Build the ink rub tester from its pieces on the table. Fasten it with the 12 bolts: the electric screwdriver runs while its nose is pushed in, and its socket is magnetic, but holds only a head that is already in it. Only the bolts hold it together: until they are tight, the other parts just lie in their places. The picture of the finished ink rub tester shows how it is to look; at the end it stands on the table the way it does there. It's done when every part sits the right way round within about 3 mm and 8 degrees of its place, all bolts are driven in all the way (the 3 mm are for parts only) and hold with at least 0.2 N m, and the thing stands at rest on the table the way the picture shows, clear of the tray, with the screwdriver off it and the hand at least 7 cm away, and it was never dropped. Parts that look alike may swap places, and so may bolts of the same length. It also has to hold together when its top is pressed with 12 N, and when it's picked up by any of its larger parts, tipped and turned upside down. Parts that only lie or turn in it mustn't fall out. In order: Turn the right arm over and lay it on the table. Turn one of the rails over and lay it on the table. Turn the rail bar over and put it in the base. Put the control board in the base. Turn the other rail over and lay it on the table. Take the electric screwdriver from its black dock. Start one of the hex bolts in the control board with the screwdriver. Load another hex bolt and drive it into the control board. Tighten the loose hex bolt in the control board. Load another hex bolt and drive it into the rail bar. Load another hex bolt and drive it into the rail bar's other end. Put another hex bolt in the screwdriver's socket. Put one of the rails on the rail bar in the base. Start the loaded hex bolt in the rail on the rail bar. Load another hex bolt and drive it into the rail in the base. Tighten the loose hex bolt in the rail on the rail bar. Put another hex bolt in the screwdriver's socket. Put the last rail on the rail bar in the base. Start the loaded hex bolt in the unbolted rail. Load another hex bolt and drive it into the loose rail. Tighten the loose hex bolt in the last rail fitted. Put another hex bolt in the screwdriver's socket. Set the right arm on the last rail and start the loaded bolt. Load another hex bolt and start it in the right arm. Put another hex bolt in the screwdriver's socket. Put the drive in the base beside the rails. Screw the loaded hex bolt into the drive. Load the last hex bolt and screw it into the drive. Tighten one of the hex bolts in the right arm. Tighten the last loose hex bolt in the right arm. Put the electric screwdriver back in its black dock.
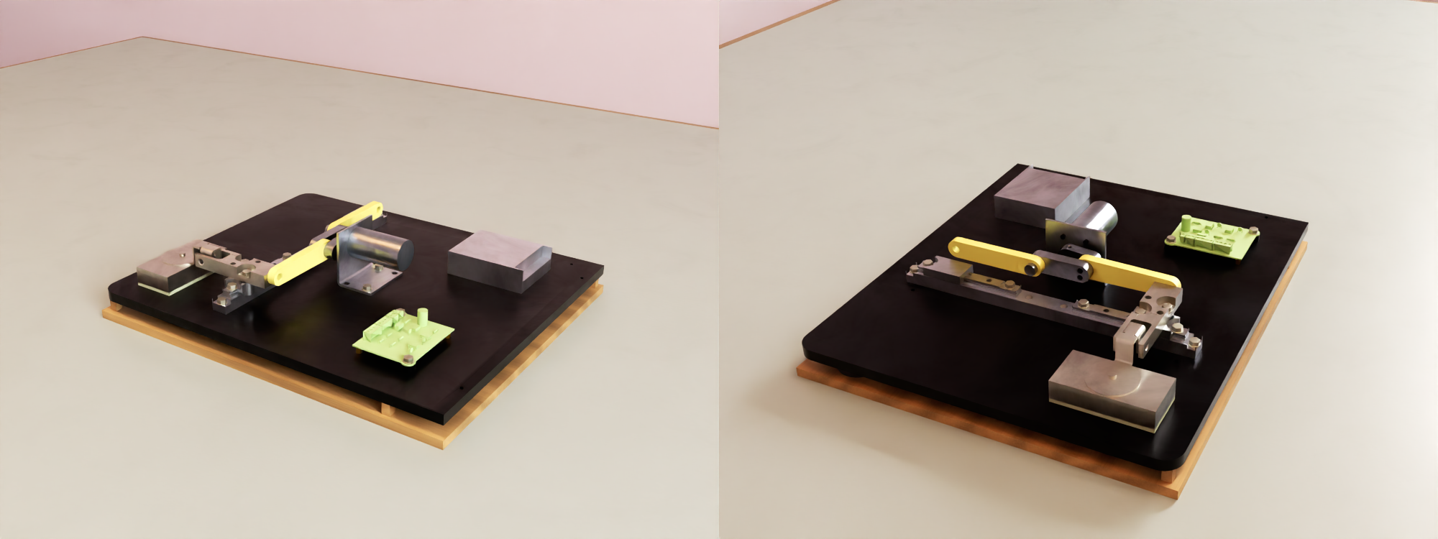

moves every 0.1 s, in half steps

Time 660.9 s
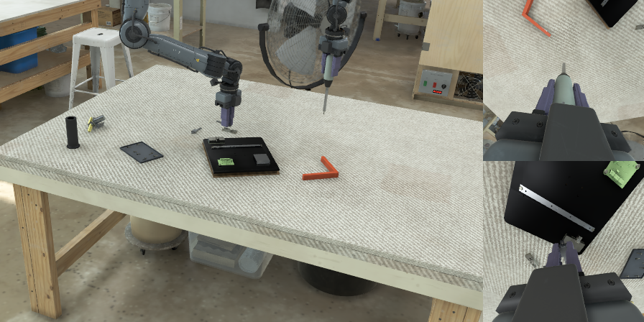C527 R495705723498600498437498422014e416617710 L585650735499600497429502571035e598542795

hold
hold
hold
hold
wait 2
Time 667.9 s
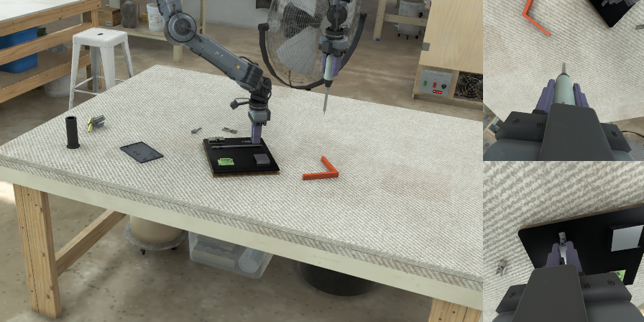C527 R523717716500600499519499402014e454610702 L585650735499600497429502571035e598542795

hold
hold
hold
hold
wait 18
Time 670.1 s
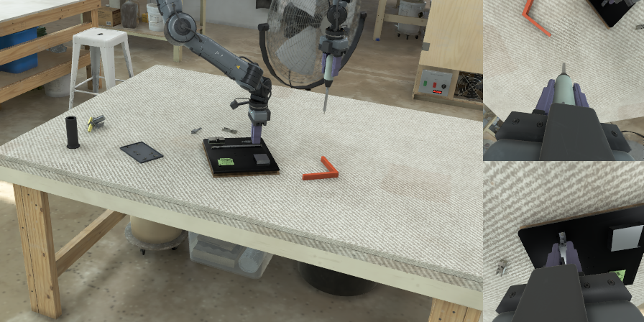C527 R523717716500600499519499402014e454610702 L585650735499600497429502571035e598542795

hold
hold
hold
hold
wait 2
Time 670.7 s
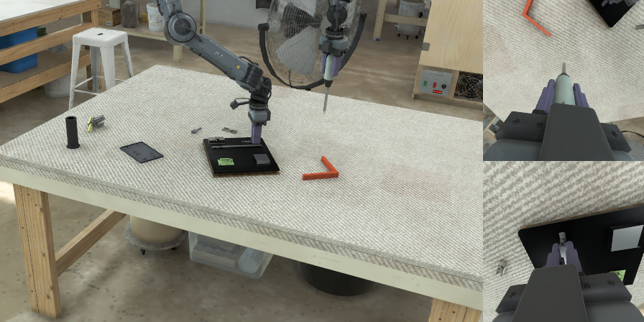C527 R523717716500600499519499402014e454610702 L585650735499600497429502571035e598542795

R501506499
R503512497
R503512497
R503508500499500499500
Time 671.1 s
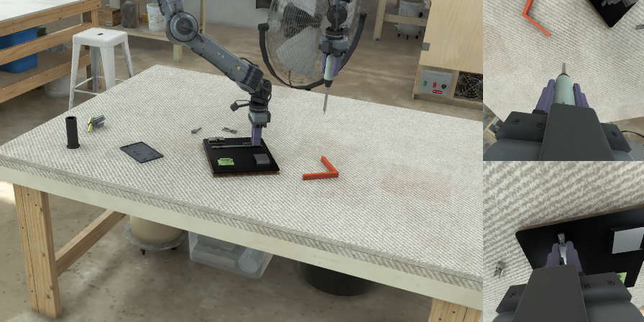C527 R523719715500600499519499402014e456609703 L585650735499600497429502571035e598542795

R501504501
hold
hold
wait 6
R500502500
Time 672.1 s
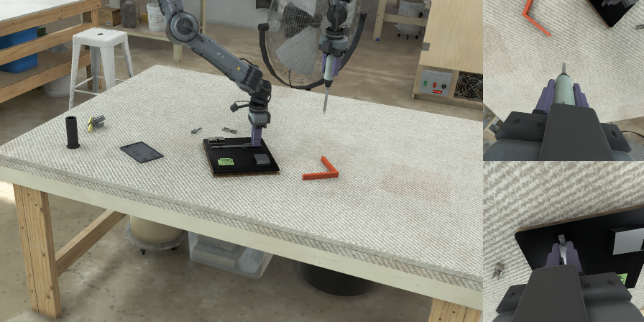C527 R523720715500600498519498402014e456609703 L585650735499600497429502571035e598542795

R499506499
hold
R501504499
hold
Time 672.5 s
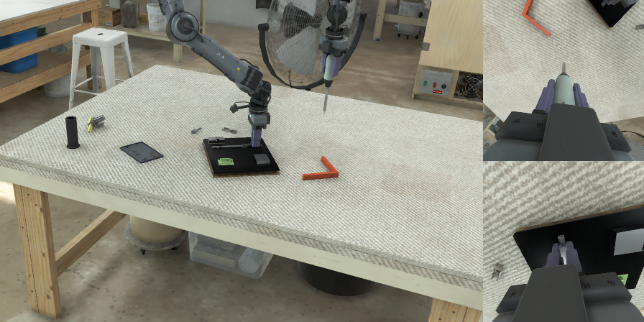C527 R523721715500600498520498402014e456609703 L585650735499600497429502571035e598542795

hold
hold
hold
hold
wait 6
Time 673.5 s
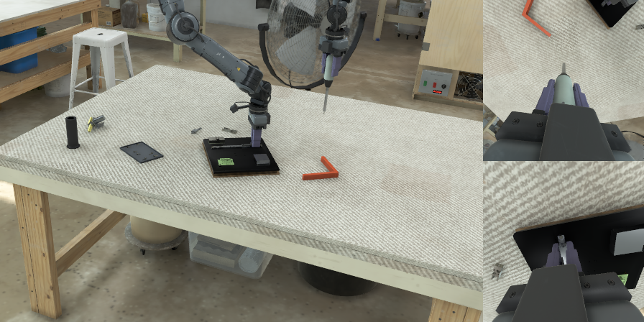C527 R523721715500600498519499402014e456609703 L585650735499600497429502571035e598542795

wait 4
R501502499500500500514
R501502499500500500508
hold
hold
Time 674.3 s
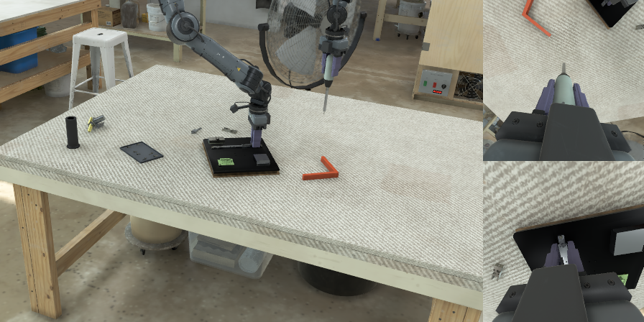C527 R523721715500600498519499402026e456609703 L585650735499600497429502571035e598542795

hold
R500500500
hold
R500494500
R501482501500500500517
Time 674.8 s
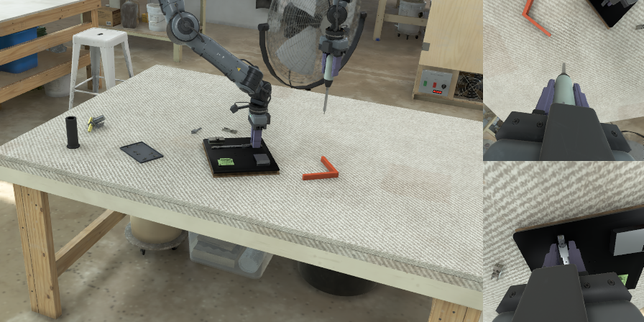C527 R523721715500600498519498402022e456609703 L585650735499600497429502571035e598542795

R500468500
R500458500500498500525
R499462499e485500484
R500472500500500500500
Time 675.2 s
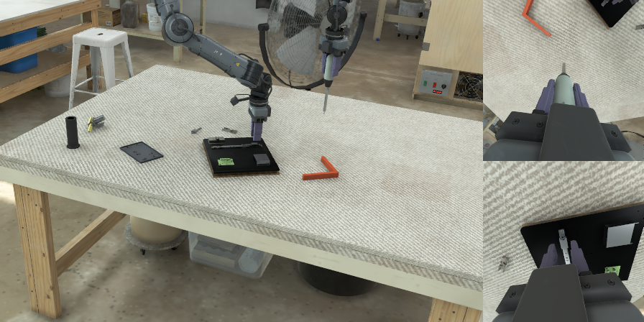C527 R523713715500600498520498402037e452610700 L585650735499600497429502571035e598542795

R500484500
hold
R500500500
hold
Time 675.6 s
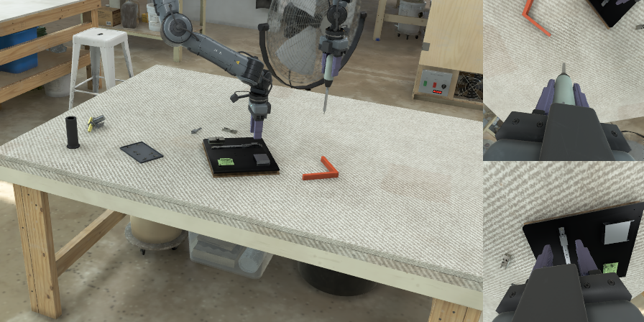C527 R523711715500600498520498402047e451610699 L585650735499600497429502571035e598542795

hold
hold
hold
hold
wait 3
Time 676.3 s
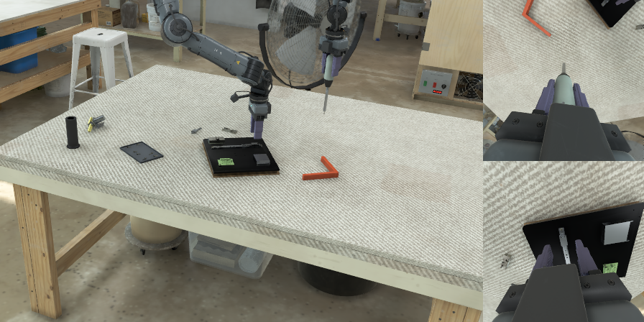C527 R523711715500600498520498402047e452610699 L585650735499600497429502571035e598542795

hold
hold
hold
hold
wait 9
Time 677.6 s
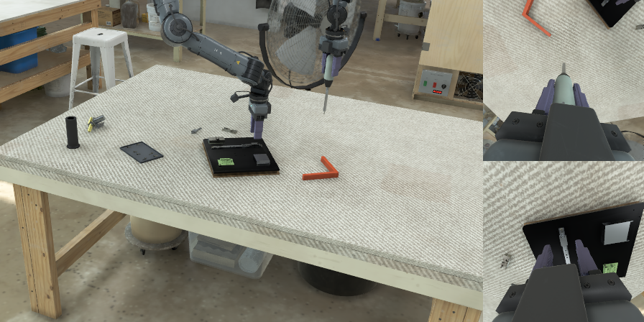C527 R523711715500600498520498402047e452610699 L585650735499600497429502571035e598542795

hold
hold
hold
hold
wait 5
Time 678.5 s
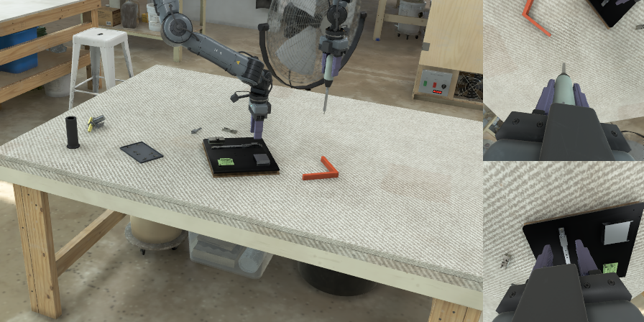C527 R523711715500600498520498402047e452610699 L585650735499600497429502571035e598542795

hold
hold
hold
hold
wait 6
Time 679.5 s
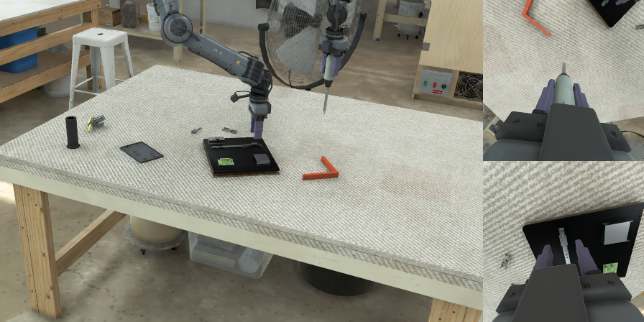C527 R523711715500600498520498402047e452610699 L585650735499600497429502571035e598542795

hold
hold
hold
hold
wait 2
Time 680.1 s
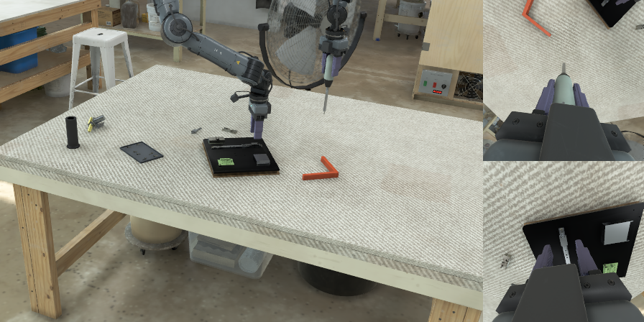C527 R523711715500600498520498402047e452610699 L585650735499600497429502571035e598542795

R499500499 L499498499
R489498498500498500500 L490500496500504500500
R473496494500496503500 L477502493500508500500
R451498488502494504500 L457506488500512500500
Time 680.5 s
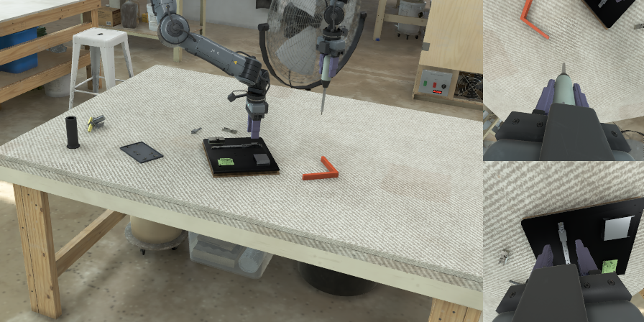C527 R519710714499600499522499402047e449610698 L582650734499600497432502574035e598542794

R433500485500490506500 L440510483500518500500
R413500480500486508500 L420512475500524500500
R401498478500486508500 L408512473500528500500
R398498475500486508500 L407514472500528500500e479514437
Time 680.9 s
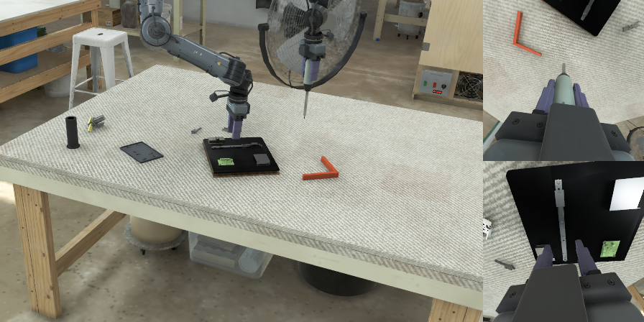C527 R499710709494600498532500405047e435612693 L564653729499600497447502585035e595545785

R401500478500484508500 L410518474499528501500
R403502479500484508500 L410518474499528501500
R401504481500484508500e439482472 L408518476500528500500
R401504481498484509500 L408516473500528500500
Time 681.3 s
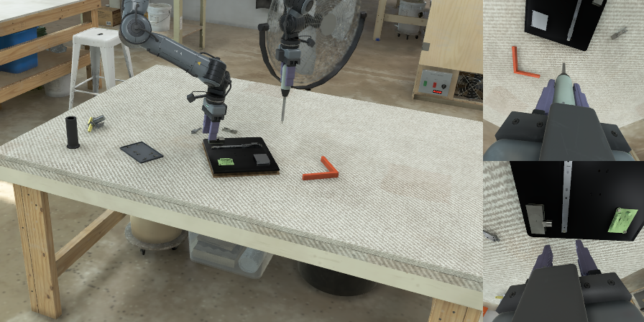C527 R477710705488599497543502410047e420609687 L544658724498600497467502594035e589550771

R406504479496484507494 L408516473500528500500
R402506483496484507500 L410514474500528500500e447518430
R397508485495484509488 L407514475500528500500
R402510483493484507500 L408512473500526500500
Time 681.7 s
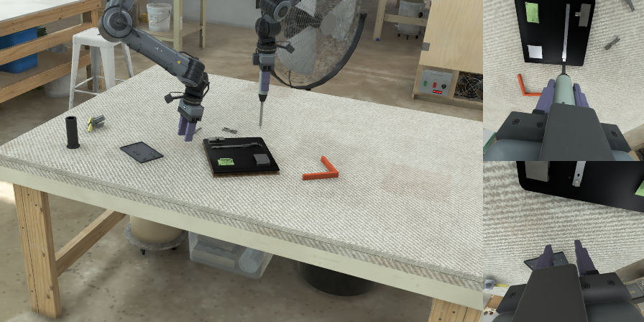C527 R455711701483598491554502416036e406604682 L524662719498600498488502599035e577555756

R404512483493482507487 L414512476500524500500
R404516480492482506500 L440522483500518500500
R411520481492484503495 L467530492500512500500
R421522482493484505500 L487528499
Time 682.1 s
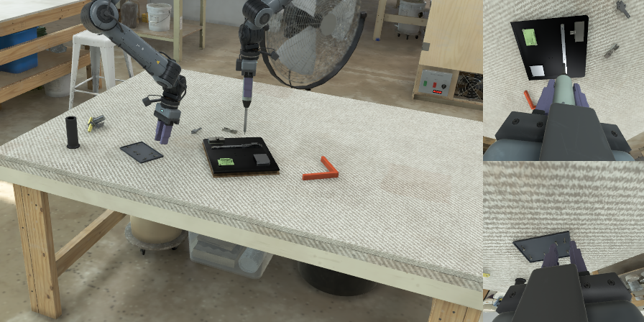C527 R435715696480597483564500423025e395597677 L512667716498600498500502600035e567560747

R433518485493486505500 L497520500
R454512488494490503500 L501510501
R473506494
hold
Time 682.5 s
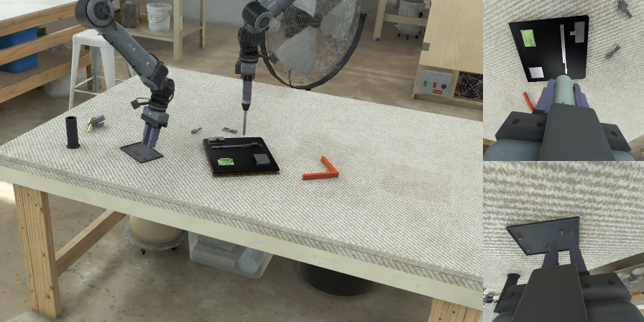C527 R426717694479596479569499428025e392594675 L512669716498600498500502600035e566562748

R499500499500500500503
hold
R500500500
hold
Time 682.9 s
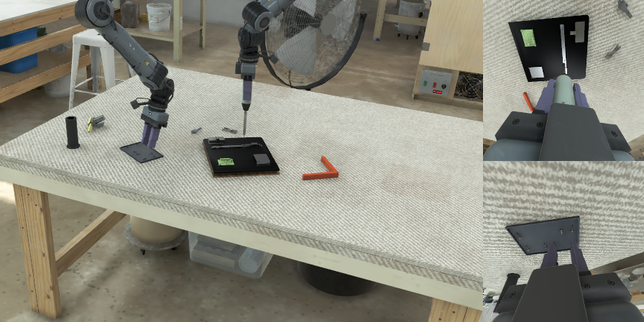C527 R426717694479596479569499428028e392593675 L512669716498600498500502600035e566562748

R500500500500500500496
hold
R500500500
R500500500500500500506
hold
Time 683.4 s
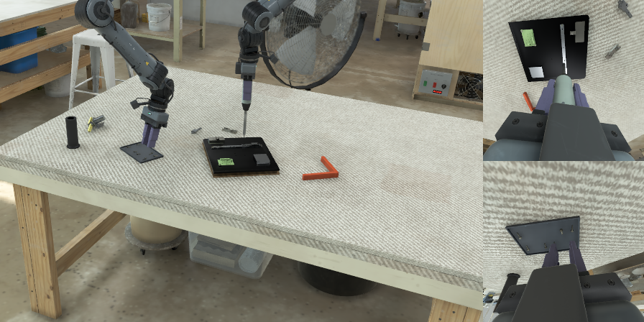C527 R426717694479596479569499428024e392593675 L513669716498600498500502600035e566562748

hold
hold
hold
hold
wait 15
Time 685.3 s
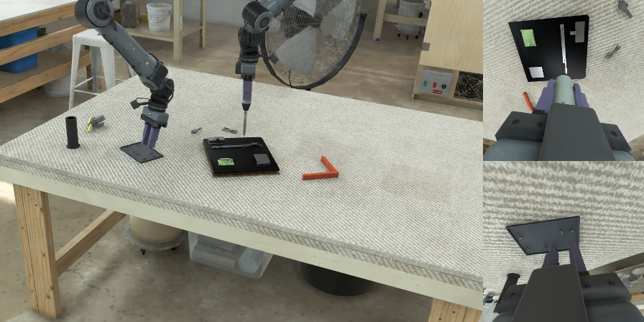C527 R426717694479596479569499428024e392593675 L513669716498600498500502600035e566562748

hold
hold
hold
hold
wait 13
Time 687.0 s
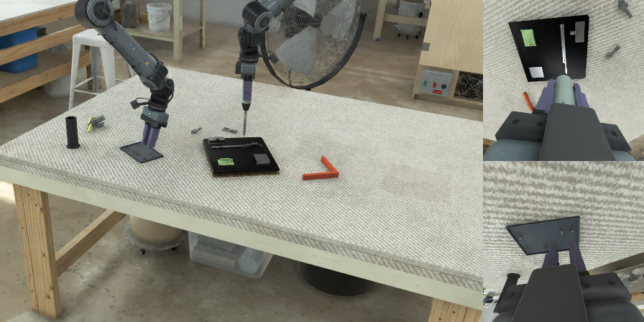C527 R426717694479596479569499428024e392593675 L513669716498600498500502600035e566562748

hold
hold
hold
hold
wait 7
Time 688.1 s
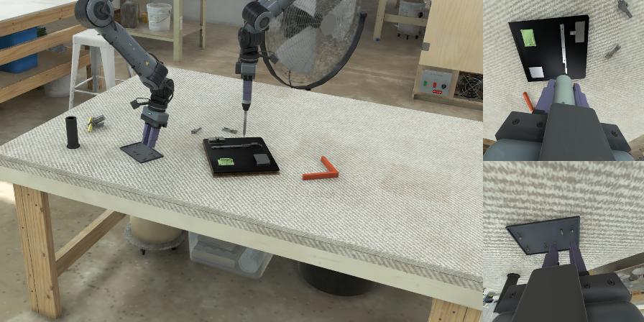C527 R426717694479596479569499428024e392593675 L513669716498600498500502600035e566562748

hold
hold
hold
hold
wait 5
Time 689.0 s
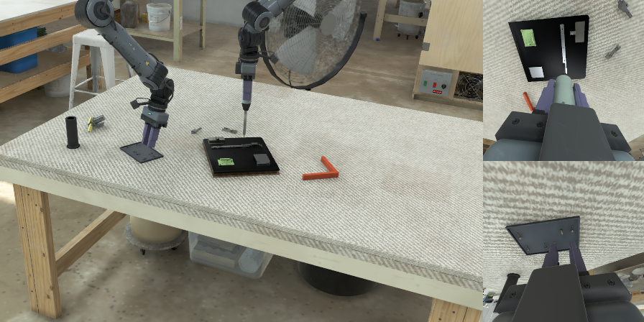C527 R426717694479596479569499428024e392593675 L513669716498600498500502600035e566562748

hold
hold
hold
hold
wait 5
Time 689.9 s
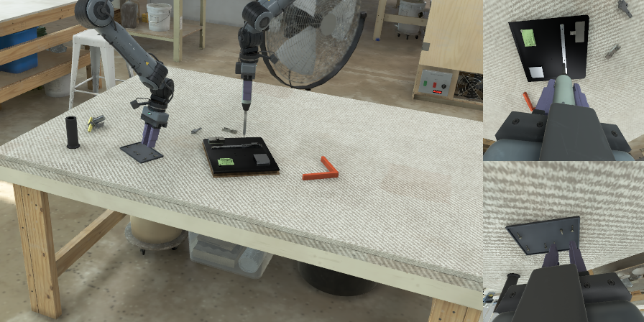C527 R426717694479596479569499428024e392593675 L513669716498600498500502600035e566562748

hold
hold
hold
hold
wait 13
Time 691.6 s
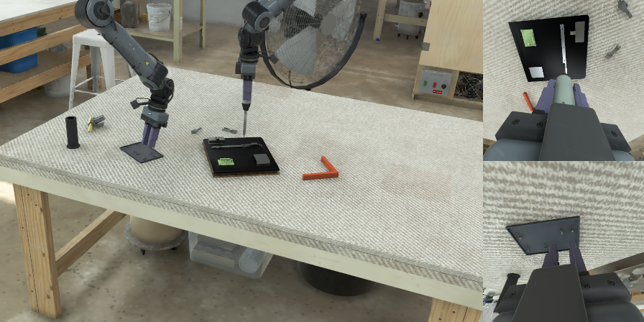C527 R426717694479596479569499428024e392593675 L513669716498600498500502600035e566562748

hold
hold
hold
hold
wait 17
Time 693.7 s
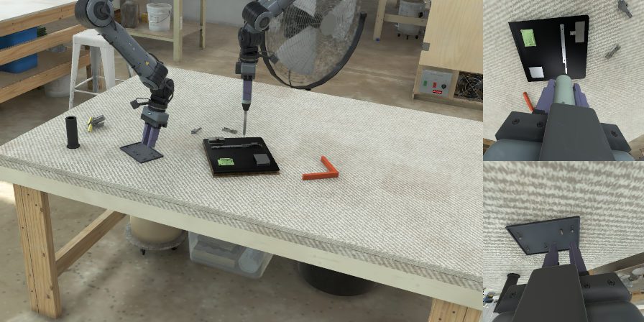C527 R426717694479596479569499428024e392593675 L513669716498600498500502600035e566562748

hold
hold
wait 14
R500502500500500500494 L500500500
R501508501500498500500 L500506500
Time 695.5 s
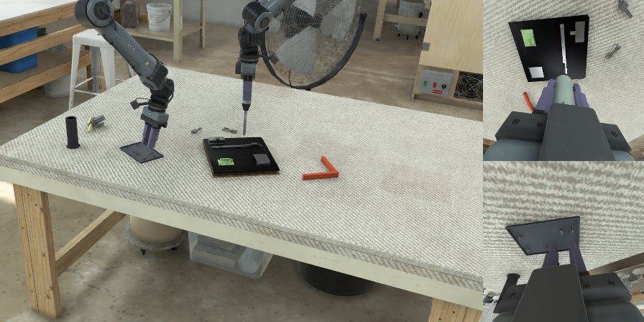C527 R426717694479596479569499428024e392593675 L513670716498600498500502600035e566562748

R501518501500496500485 L501516501e496504499
R500526500499496499500 L501522501
R499530499499496499500 L500524500
R497526500 L500520500
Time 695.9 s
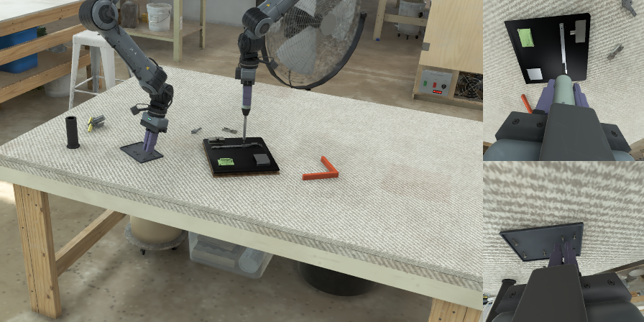C527 R425723694480595477571498430008e395596676 L513675716498600498500502600035e564564747

R499516501 L500512500
L501504499
R500502500
hold
hold
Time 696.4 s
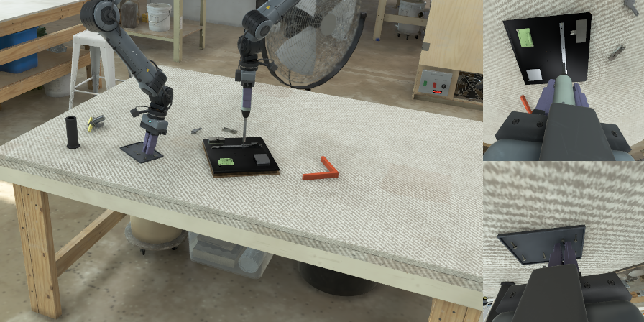C527 R425725694481595478571498430008e395597677 L513676716498600498500502600035e564565748

hold
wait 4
R503502500 L500500500
R503504500 L499502501
R500506500 L499504501
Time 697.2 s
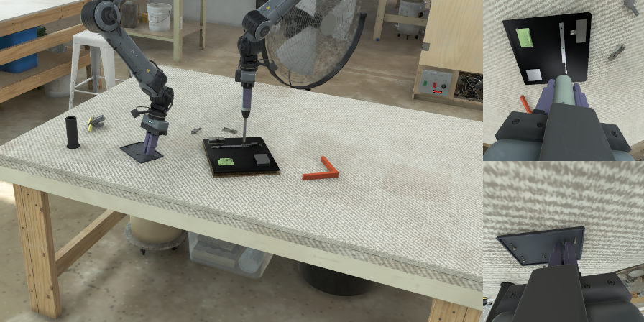C527 R426726694481596478571498430008e396597677 L513677716498600498500502600035e564566748

L500504500
R499504499 L499502499
R501504499 L499502499
hold
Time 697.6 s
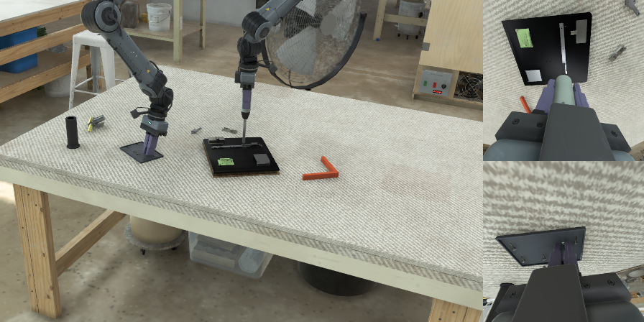C527 R425726694480595478571498430008e396597677 L512678716498600498500502600035e563566748

hold
R500504500500500500492
hold
hold
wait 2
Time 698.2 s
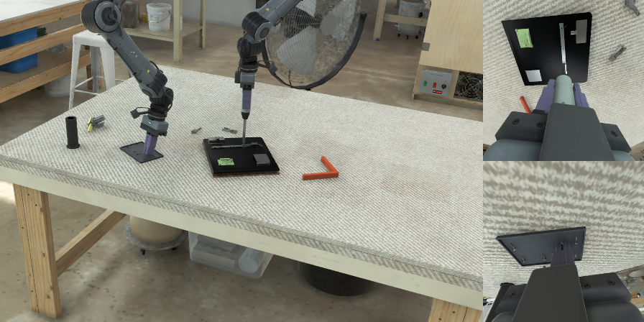C527 R425726694480596478571498430002e396597677 L512678716498600498500502600035e563566748

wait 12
L501498501
L501500501
L501502501
hold
L501500501
